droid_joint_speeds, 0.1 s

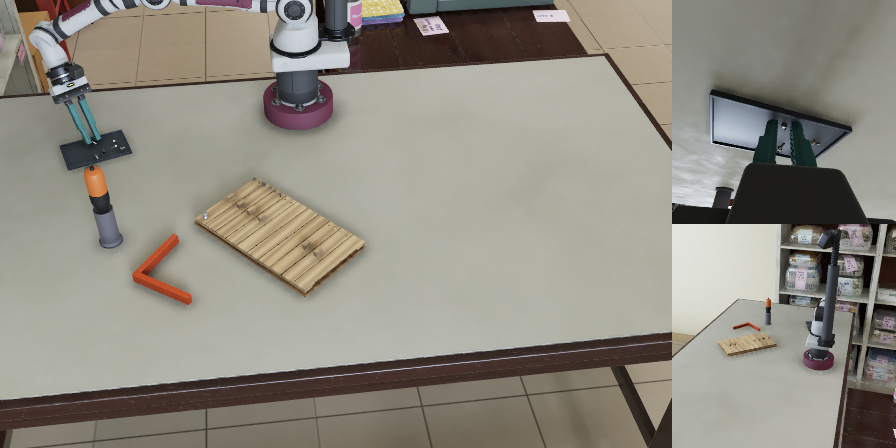R joints 93 76 41 -6 99 16, 73 -492 18, 42 28 -87, -55 83 0, 13. Camera 1654 -99 1130, -73 8 -67, 12 99 -1

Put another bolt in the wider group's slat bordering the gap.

[0.00, 0.00, 0.00, 0.00, 0.00, 0.00, 1.00]
